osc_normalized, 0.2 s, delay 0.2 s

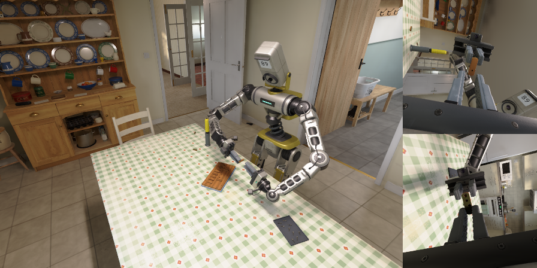R 444 121 216, -1 94 -34, 0 34 94, 11. L 419 166 195, 0 -94 35, 0 35 94, 19. Base. Camera 1137 885 936, -46 -76 -47, -84 54 -5

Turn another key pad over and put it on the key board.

[0.000, 0.000, 0.000, 0.000, 0.000, 0.000, 0.99, 0.000, 0.000, 0.000, 0.000, 0.000, 0.000, 0.65, 0.000, 0.000, 0.000]
